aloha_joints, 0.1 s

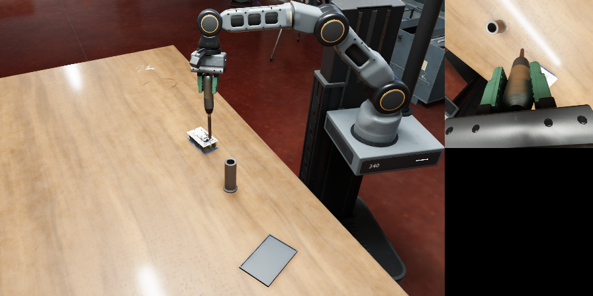R joints 97 38 55 15 83 101, 36 -570 336, 24 -8 -97, -33 -94 0, 30. Torso joints 474. Base. Camera 1090 -717 934, -78 14 -61, 18 98 0
[1.698, 0.667, 0.963, 0.264, 1.455, 1.758, 0.32, 0.474, 0.000, 0.000, 0.000]

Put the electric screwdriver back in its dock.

[1.616, 0.573, 1.072, 0.273, 1.466, 1.655, 0.01, 0.474, 0.000, 0.000, 0.000]
